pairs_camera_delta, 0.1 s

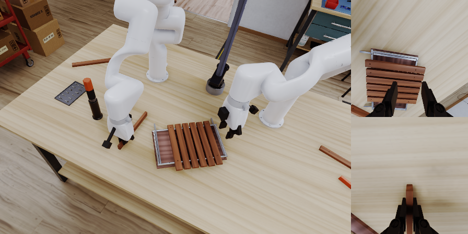R -227 95 994, -8 62 78, -89 -40 23, 11. L 202 47 894, -9 68 73, 35 70 -62, 46. Camera 887, 8 -62 -78

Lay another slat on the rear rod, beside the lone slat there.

R: grip=-11 | L: position x=-19 y=-23 z=-75 rotation rx=-4.1 ry=-10.7 rz=-10.7
